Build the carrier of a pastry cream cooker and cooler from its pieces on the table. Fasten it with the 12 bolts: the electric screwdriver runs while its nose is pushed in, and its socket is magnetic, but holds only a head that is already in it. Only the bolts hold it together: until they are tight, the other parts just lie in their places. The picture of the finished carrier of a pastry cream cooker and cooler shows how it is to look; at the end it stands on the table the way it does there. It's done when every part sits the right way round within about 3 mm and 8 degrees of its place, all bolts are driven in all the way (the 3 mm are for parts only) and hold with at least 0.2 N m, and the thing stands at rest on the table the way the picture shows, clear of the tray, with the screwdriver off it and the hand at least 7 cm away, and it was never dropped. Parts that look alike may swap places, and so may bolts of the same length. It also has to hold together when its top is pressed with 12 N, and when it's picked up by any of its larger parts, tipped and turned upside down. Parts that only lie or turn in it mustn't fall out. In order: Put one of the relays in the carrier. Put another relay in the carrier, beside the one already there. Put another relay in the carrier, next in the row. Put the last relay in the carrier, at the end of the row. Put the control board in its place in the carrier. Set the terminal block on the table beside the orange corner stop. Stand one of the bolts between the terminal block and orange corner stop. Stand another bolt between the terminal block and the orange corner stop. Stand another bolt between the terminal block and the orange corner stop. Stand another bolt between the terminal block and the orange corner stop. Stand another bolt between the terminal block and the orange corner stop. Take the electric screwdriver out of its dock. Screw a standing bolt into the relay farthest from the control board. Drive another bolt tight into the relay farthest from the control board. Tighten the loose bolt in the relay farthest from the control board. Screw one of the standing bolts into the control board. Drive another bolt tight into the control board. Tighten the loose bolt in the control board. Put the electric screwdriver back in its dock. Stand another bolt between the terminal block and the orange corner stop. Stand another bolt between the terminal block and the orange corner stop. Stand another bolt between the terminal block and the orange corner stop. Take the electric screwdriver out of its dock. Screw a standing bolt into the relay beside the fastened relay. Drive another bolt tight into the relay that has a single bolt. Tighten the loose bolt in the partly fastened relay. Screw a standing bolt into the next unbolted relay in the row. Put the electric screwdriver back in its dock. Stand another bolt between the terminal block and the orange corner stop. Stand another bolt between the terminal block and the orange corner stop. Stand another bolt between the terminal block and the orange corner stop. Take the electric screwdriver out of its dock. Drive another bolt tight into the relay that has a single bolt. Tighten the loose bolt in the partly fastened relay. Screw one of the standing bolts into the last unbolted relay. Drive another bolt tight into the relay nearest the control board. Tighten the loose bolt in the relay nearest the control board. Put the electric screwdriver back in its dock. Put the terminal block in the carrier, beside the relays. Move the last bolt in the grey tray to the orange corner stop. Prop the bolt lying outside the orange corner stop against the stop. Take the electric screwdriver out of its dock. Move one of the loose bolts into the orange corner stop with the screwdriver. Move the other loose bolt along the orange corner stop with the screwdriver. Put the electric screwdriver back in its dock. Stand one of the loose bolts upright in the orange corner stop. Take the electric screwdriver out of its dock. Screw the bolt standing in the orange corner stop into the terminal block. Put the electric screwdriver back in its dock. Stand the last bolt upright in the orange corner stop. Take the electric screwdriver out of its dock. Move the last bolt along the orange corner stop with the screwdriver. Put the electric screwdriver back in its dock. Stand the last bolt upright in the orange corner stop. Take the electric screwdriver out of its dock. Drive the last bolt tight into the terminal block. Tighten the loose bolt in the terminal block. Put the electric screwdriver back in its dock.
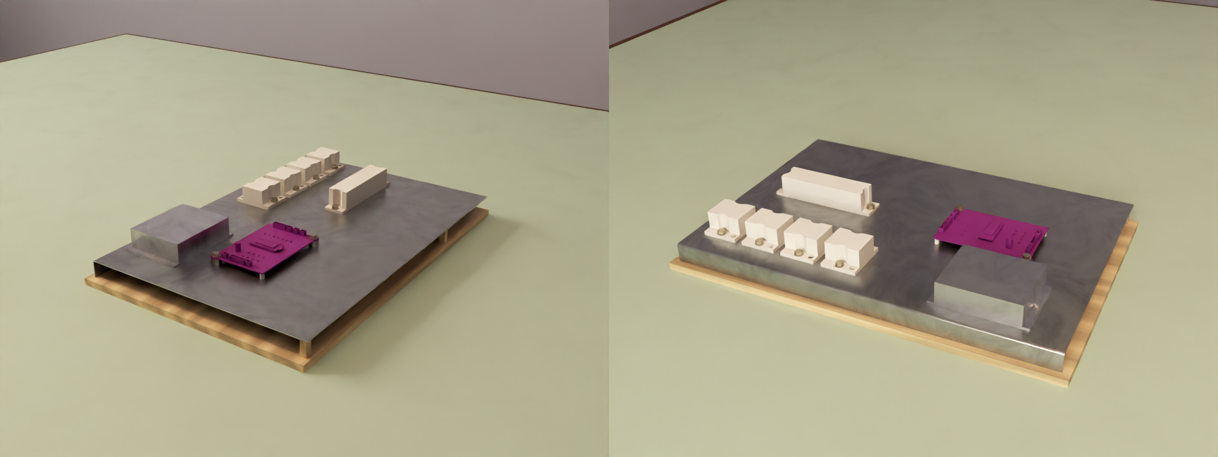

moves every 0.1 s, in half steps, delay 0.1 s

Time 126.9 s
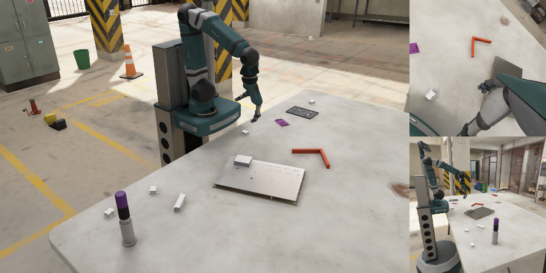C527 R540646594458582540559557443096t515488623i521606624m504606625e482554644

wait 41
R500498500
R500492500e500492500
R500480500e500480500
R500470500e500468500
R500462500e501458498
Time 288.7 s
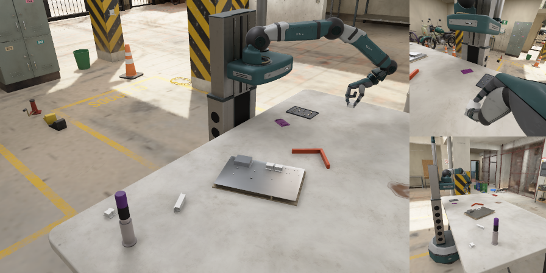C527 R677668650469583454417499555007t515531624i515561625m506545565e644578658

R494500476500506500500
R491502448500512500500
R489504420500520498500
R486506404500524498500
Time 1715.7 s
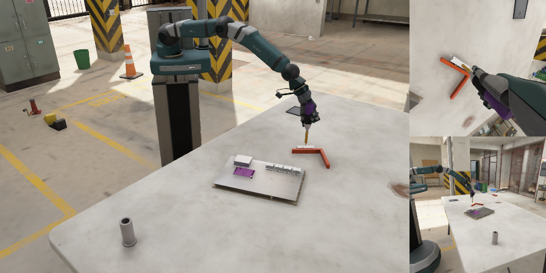C527 R610656574519551416558563552000t572592578i522551585m505542572e521570649

R500496502
R491482492
R481464483500504500500
R461454467500508500500
R445458454502510500500
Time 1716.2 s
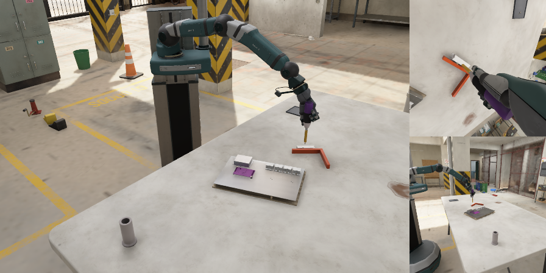C527 R607651571518550416559563550000t572592578i522551585m505542572e519564647

R433472442502512500500
R427488439502514500500
R425496439502514500500
R425496441502514500500
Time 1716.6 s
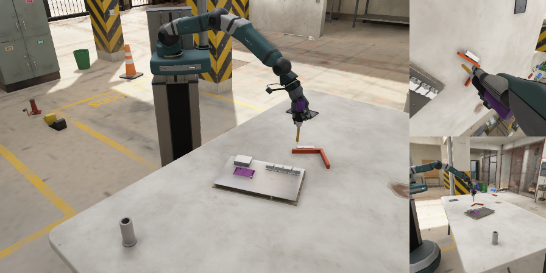C527 R592646559509551414564563544000t572592578i522551585m505542572e512559642

R422498442500514500500
R421498440500514500500
R423502440502514500500
R426512443502514500500
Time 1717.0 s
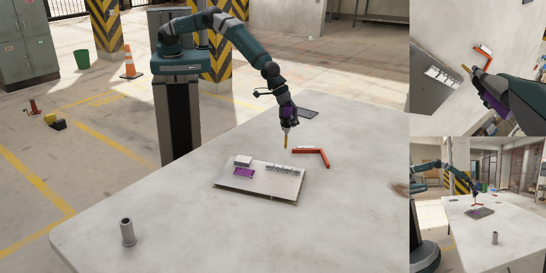C527 R577646547502550414567563538000t572592578i522551585m505542572e507558638

R437524455502512500500
R450532469500508500500
R472530485500504500500
R488526496
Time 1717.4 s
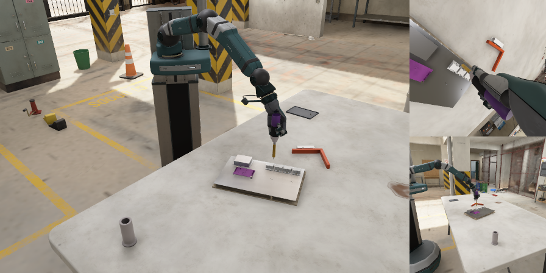C527 R563652537494551414570563532000t572592578i522551585m505542572e502561632

R498512498
R500504500
hold
hold
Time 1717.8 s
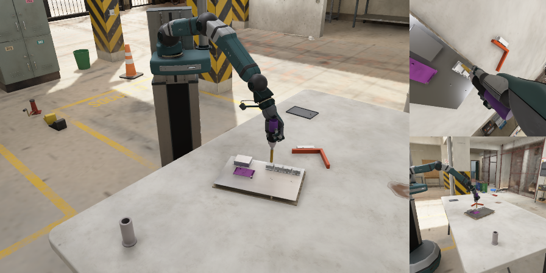C527 R562655536493551414570564532000t572592578i522551585m505542572e502563632

hold
hold
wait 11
R500500502
hold
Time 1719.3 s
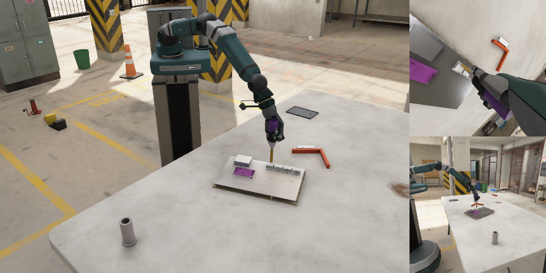C527 R562655536493550414570564532000t572592578i522551585m505542572e502563632

R500500502
R500500502
hold
R500500502
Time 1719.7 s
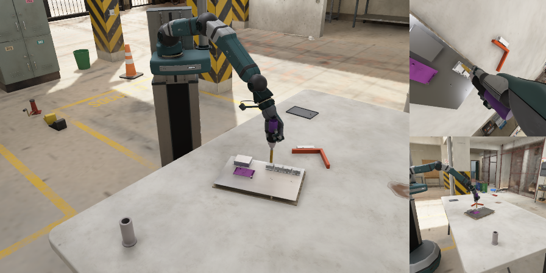C527 R562655536493550414570564532000t572592578i522551585m505542572e502563632

R502502502
hold
R500504502i500498495
hold
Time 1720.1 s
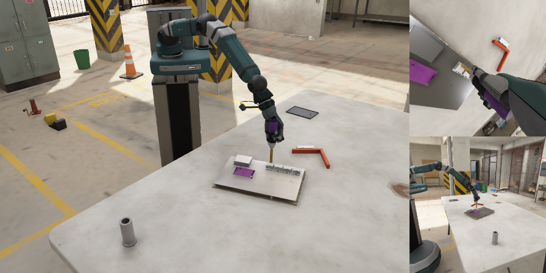C527 R562656536493551414570564532000t572592578i522551585m505542572e502563632

R500500502
hold
hold
hold
hold
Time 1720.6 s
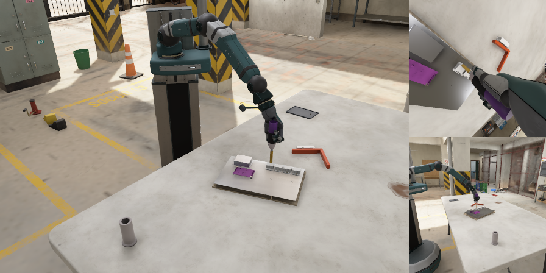C527 R562656536493551414570564532000t572592578i522551585m505542572e502564631

hold
hold
hold
hold
hold
hold
hold
hold
hold
hold
hold
hold
hold
hold
R500500502
R500502502
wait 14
R502500500
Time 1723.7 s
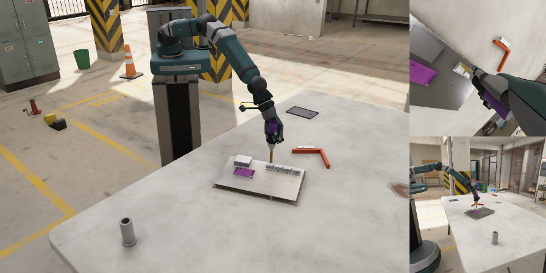C527 R562657536493550414570563532000t572592578i522551585m505542572e502564631

hold
R502500502
hold
R500500502
hold
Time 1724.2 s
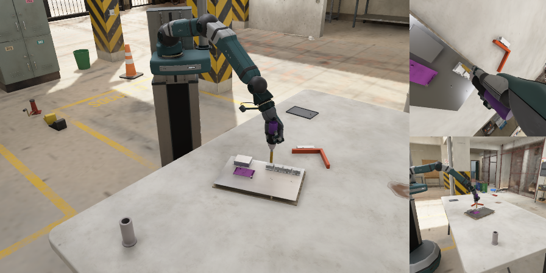C527 R562657536493551414570564532000t572592578i522551585m505542572e502564631

R500500502
R500500502
hold
R500502500
hold
R498502500
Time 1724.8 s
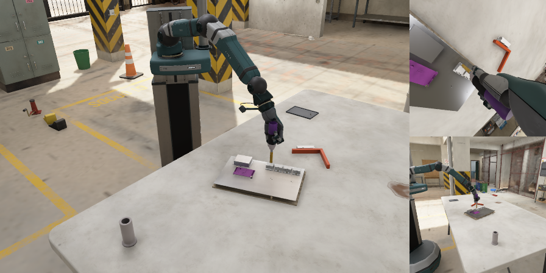C527 R562658536493551414570563532000t572592578i522551585m505542572e503565631

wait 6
R498502498500500500500
hold
hold
hold
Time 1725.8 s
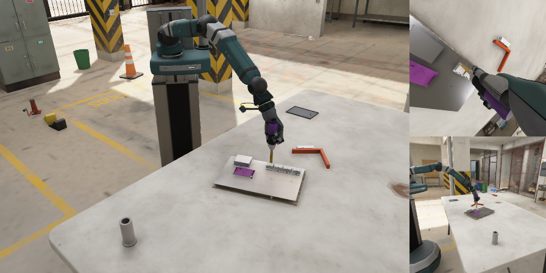C527 R562658536493551414570563532000t572592578i522550585m505542572e503565631

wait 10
R498506500
R498508500
R496508497
R497508495
R497508495i500498494
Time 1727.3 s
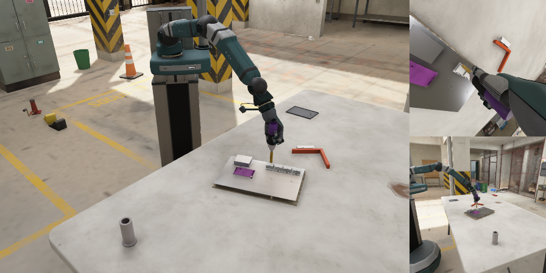C527 R562658536493551414570563532000t571592578i522550585m505542572e503566631

hold
R496508497
hold
hold
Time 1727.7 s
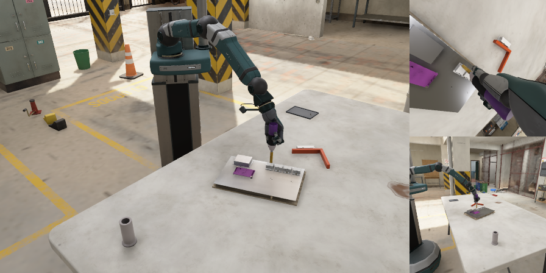C527 R562659536493551415570563532000t571592578i522550585m505541572e503566631

hold
hold
hold
hold
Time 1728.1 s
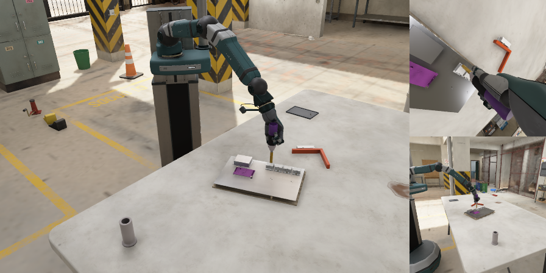C527 R562659536493551414570563532000t571592578i522550585m505541572e503566631

hold
hold
hold
hold
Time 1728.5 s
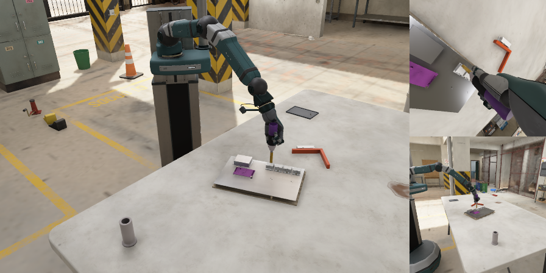C527 R562659536493551414570563532000t571592578i522550585m505541572e503566631

R496504497
R498502498
R498500500
R498498500
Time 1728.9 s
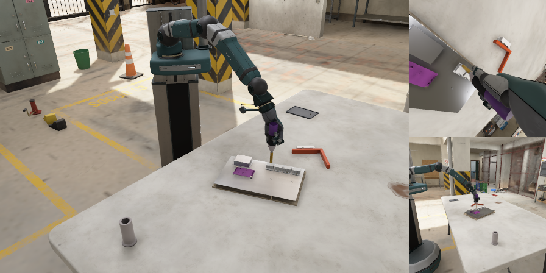C527 R562659537493551414570563532000t571592578i522550585m505541572e503566631

R498498498
hold
hold
hold
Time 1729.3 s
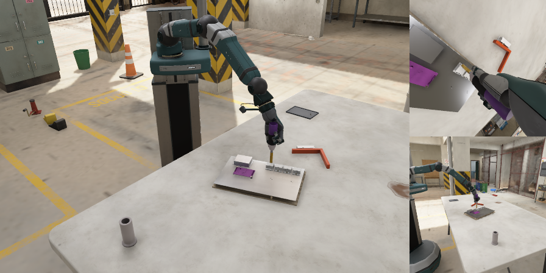C527 R562658536493551414570563532000t571592578i522550585m505542572e503566631

hold
hold
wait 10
R500500500
R500500502
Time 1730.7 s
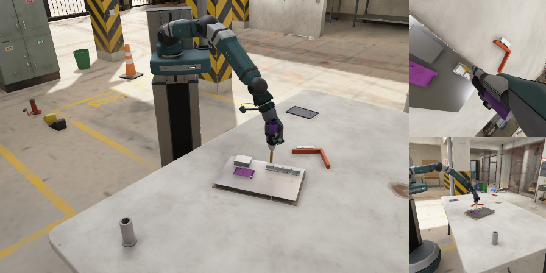C527 R562658536493551414570563532000t571592578i522550585m505542572e503566631

R500494502
R500484502
R502474502
R501468504
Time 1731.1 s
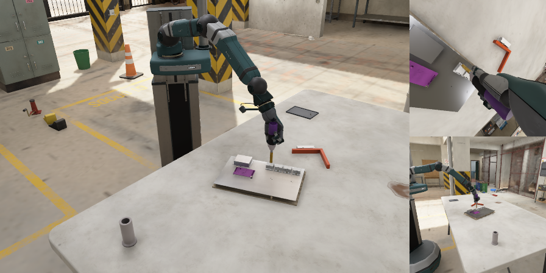C527 R562658536493551414570563532000t572592578i522550585m505542572e502564631

R502474502
R502482502
R502488502
R500492502
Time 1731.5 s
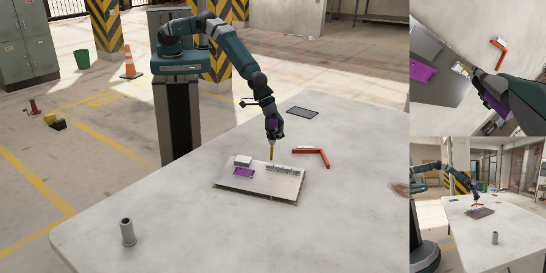C527 R562652537493551414570563532000t572592578i522550585m505542572e502560632

hold
hold
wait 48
R504498503
R520494513502496500500
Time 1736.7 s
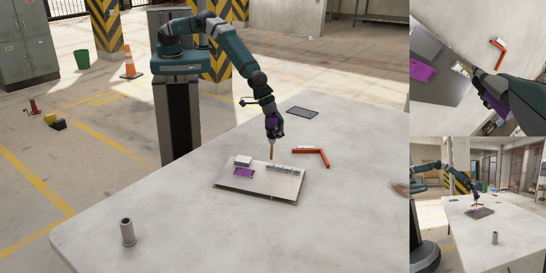C527 R562652537493551414570563532000t572592578i522550585m505542572e502560632

R541492531502494500500
R561490547500490498500
R573490559500486500500
R578492566502484500500
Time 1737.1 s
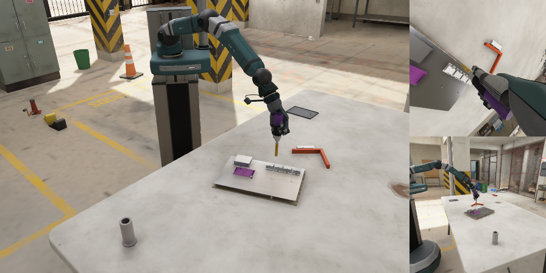C527 R572650544499551414569563536000t572592578i522550585m505542572e507559636

R580498568502486500500
R580502570502486498500
R579504572502484500500
R577502572500484500500
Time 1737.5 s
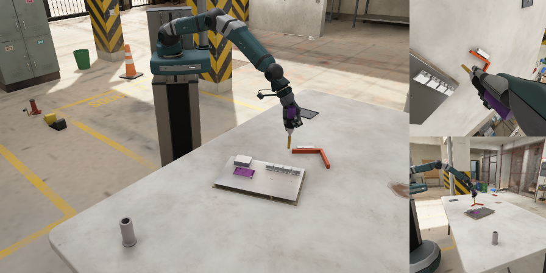C527 R587650556507551414565563543000t572592578i522550585m505542572e512560641

R577502574500486498500
R571516575502486498500
R565532570502486500500
R548542553502490500500
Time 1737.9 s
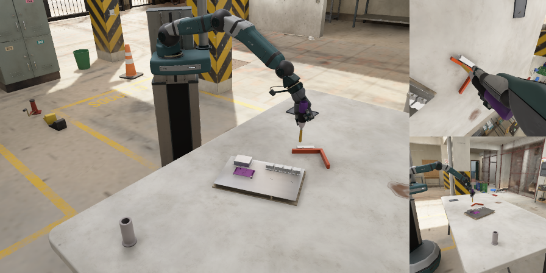C527 R603652571516551416560563550000t572592578i522550585m505542572e519563648

R531544536502494500500
R515538517
R507528507
R502514502
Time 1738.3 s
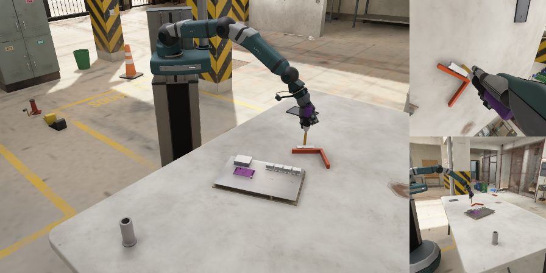C527 R611662579520552417557563553000t572592578i522550585m505542572e523572650

hold
hold
hold
hold
hold
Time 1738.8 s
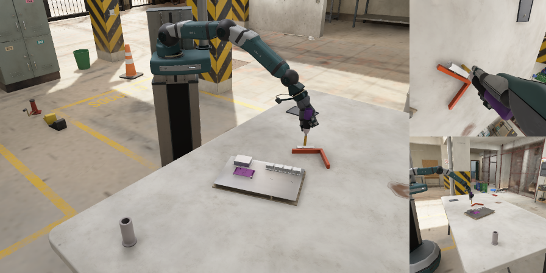C527 R611664578520552417557563553000t572592578i522550585m505542572e523574650

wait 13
R500496498500500500500
R501496496
hold
R500498500
hold
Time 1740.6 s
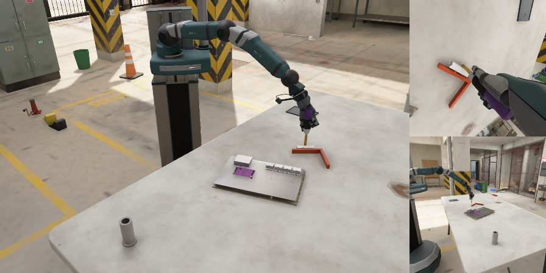C527 R611663578520551417557563553000t572592578i522550585m505542572e523574650

hold
hold
hold
hold
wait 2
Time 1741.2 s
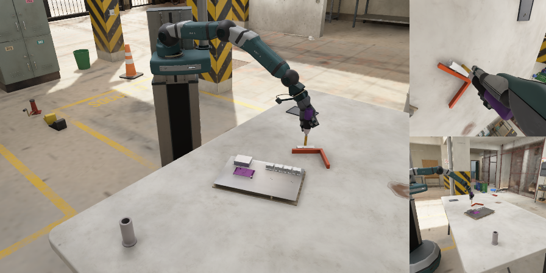C527 R611663577520551417557563553000t572592578i522550585m505542572e523574649

hold
hold
hold
hold
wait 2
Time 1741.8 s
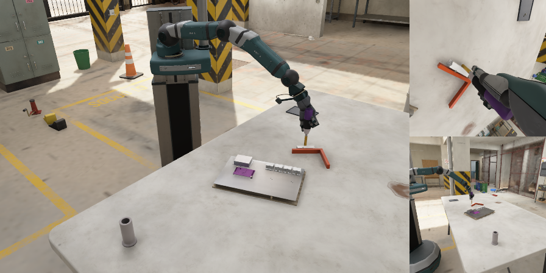C527 R611663577520551417557563553000t572592578i522550585m505542572e523574649

hold
hold
hold
hold
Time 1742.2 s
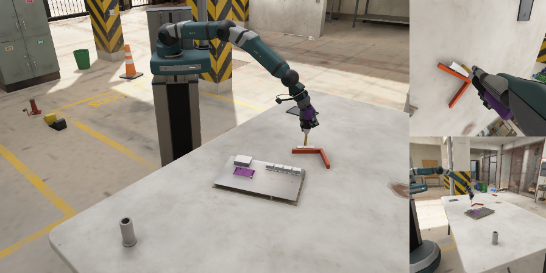C527 R611663577520551417557563553000t572592578i522550585m505542572e523574649

hold
R501498504
R501498508
R500498510
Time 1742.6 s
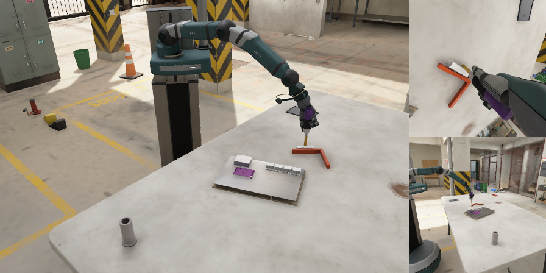C527 R611663578520551417557563553000t572592578i522550585m505542572e523574650

R501496508
R501494506
R499488506
R499478504
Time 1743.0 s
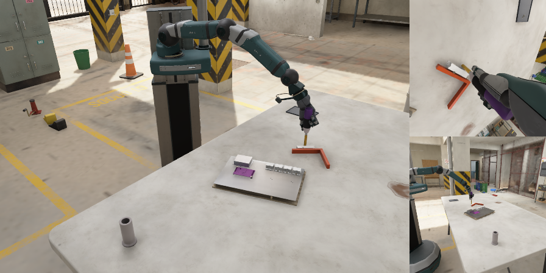C527 R611662579521551417557563553000t572592578i522550585m505542572e523572650

R500472500
R500466498
R500472498
R500482500
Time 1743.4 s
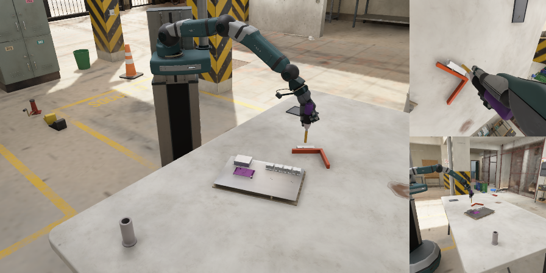C527 R611656579521551417557563553000t572592578i522550585m505542572e522568650

hold
hold
hold
R500498502
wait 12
R492496497
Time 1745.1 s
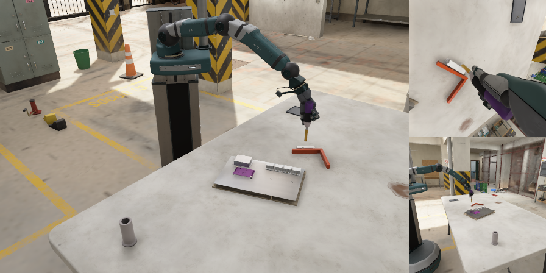C527 R611656578520551417557563553000t572592578i522550585m505542572e522568650

R480490487500504500500
R475494482
R480504487502504500500
R487510494
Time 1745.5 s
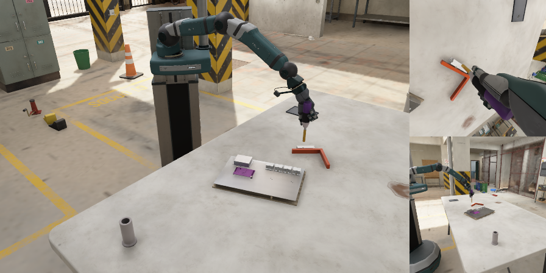C527 R608655576519551416558563552000t572592578i522550585m505542572e521566649

hold
hold
hold
hold
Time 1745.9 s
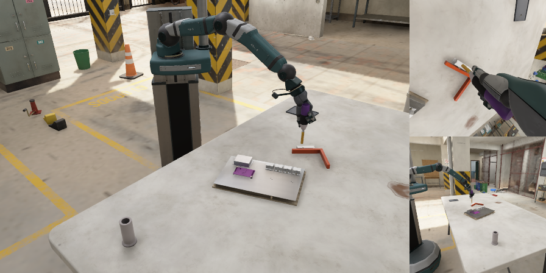C527 R606656575518551416559563551000t572592578i522550585m505542572e520566649

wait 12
R500498500
R501500496500500500500
R501504492
R503506492
